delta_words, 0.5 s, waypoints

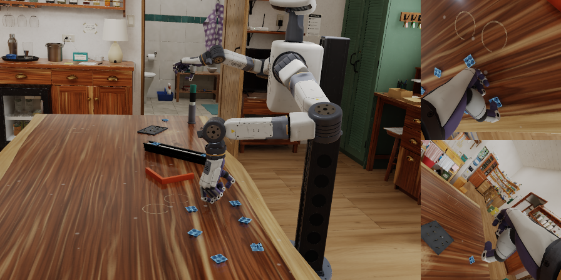R -136 305 2188, -44 88 18, -89 -46 4, 26, tips 16 19 106, 17 76 107, 6 44 74, -10 40 66, -21 39 60. L 71 542 1264, 60 77 23, 67 -64 39, 26, tips 17 -18 106, 16 -75 108, 6 -43 74, -10 -40 66, -21 -39 60. Base. Camera 574, 1 28 96, 100 -5 0

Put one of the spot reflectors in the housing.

R right 0 open 1t500501500i500500500m500500499r500501500l500500500 L right 16 down 4 near 2 tipnear 18 ccw 35 tipleft 3 open 1t500500500i500500500m500500500r500500500l500499499 B500500500
